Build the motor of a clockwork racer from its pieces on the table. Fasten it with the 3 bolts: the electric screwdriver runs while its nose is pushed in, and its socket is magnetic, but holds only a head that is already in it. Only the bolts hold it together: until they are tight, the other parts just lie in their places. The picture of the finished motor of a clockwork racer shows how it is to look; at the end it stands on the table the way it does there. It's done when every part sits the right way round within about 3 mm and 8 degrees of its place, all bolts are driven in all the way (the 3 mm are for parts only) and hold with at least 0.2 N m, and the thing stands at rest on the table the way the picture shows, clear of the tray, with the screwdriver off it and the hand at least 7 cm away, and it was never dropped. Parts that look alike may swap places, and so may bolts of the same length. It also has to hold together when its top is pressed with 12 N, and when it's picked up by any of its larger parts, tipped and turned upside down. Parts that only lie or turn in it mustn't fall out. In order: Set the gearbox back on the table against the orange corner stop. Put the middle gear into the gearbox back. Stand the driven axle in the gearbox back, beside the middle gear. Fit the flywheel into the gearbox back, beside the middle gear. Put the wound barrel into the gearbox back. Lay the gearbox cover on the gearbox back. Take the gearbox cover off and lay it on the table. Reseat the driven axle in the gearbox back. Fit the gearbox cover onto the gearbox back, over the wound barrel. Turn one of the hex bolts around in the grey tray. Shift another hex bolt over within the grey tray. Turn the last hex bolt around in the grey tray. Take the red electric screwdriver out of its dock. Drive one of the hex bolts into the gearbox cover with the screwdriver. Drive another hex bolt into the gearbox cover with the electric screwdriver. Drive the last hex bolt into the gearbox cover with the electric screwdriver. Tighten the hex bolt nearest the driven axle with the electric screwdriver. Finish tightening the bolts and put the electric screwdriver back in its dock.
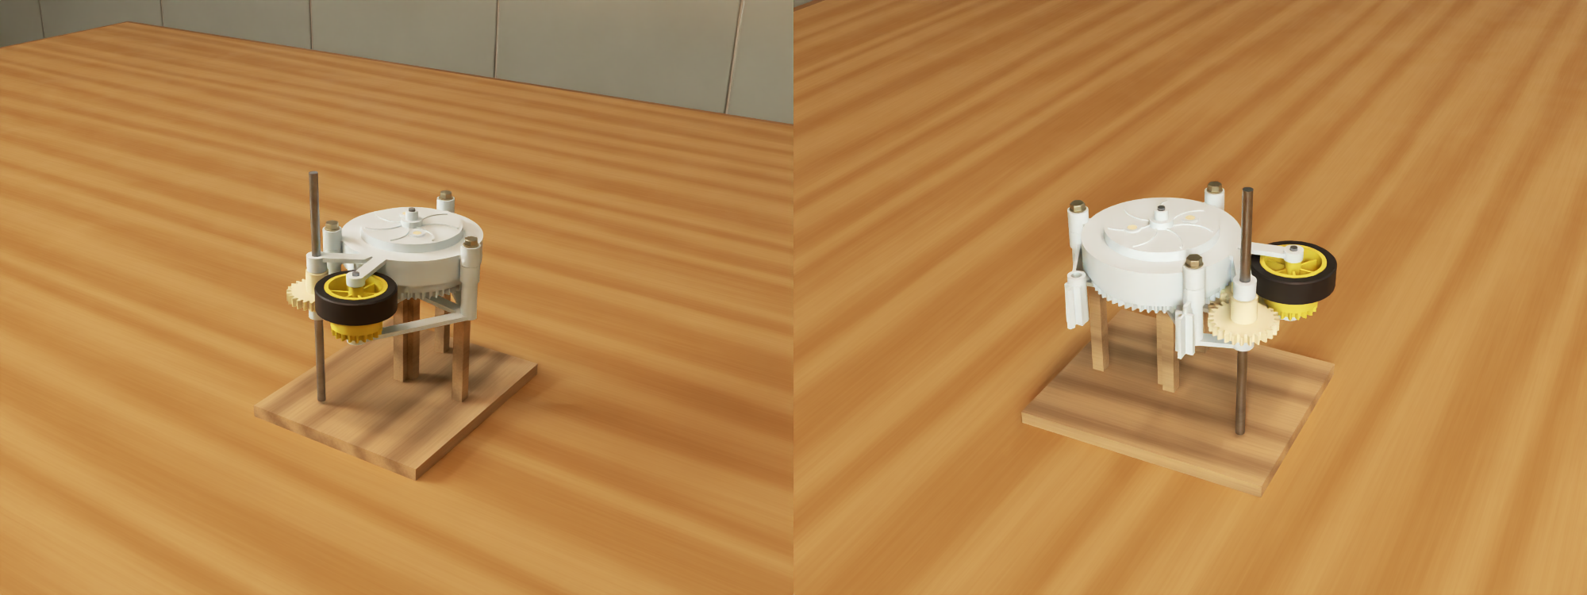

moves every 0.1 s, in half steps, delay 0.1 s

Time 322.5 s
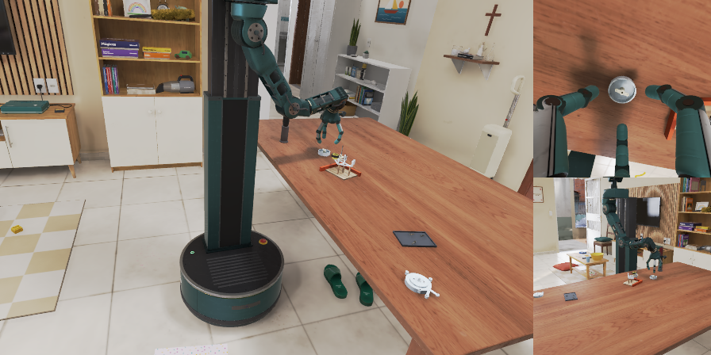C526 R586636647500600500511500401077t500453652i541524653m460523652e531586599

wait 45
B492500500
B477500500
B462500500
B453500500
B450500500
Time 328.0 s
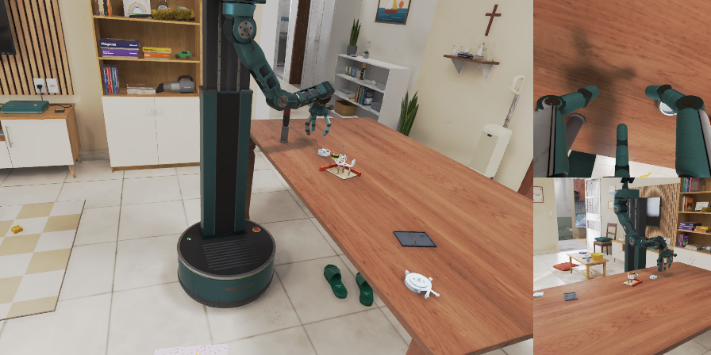C526 R576636676500600499511499401077t500453652i541524653m460523652e520586627

hold
hold
hold
hold
hold
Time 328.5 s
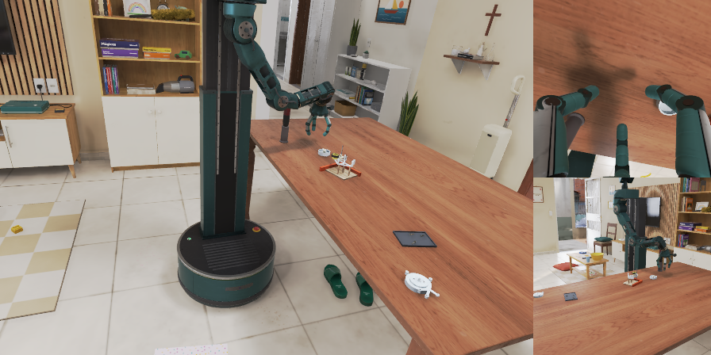C526 R576636675500600500511500401077t500453652i541524653m460523652e520586627

hold
hold
hold
hold
hold
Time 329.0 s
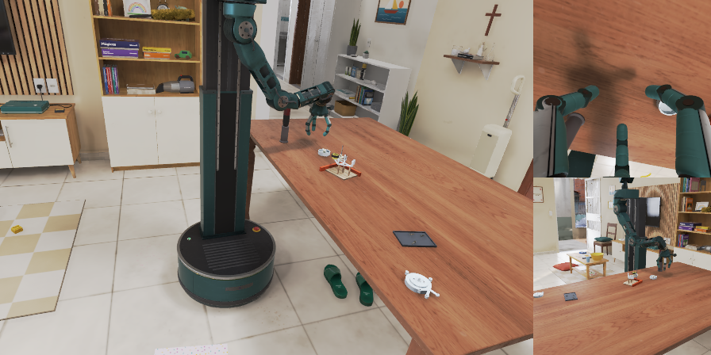C526 R576636675499600500511500401077t500453652i541524653m460523652e520586627

hold
R502500498500498496500
R508502495497490490500
R517504491494480479500
R523504490492470471500
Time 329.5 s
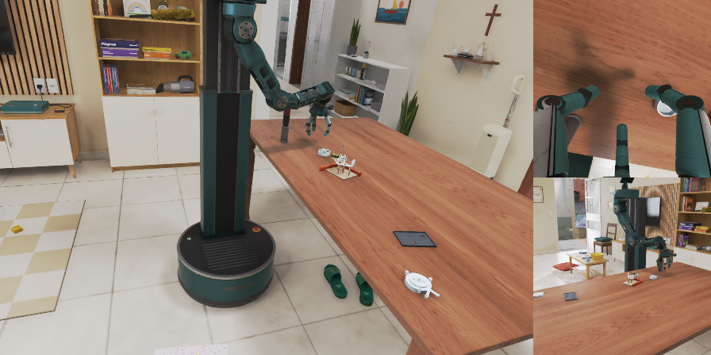C526 R577636674503600499514499401077t500453652i541524653m460523652e520587627

R527504486489460465500
R527504484485454465500
R523502484485450467500
R519502483482448469500
R517502485482446473500
